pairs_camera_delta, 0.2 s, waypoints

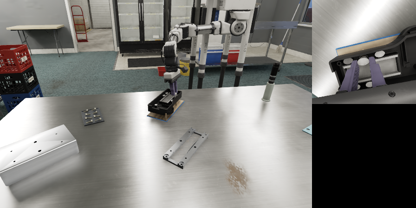R 101 -65 1043, 14 91 39, -48 40 -78, 22. Base. Camera 520, -1 -88 -47

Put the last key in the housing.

position x=+0 y=+2 z=+1 grip=-2 | base forward=+0 left=+0 turn_left=+0.0
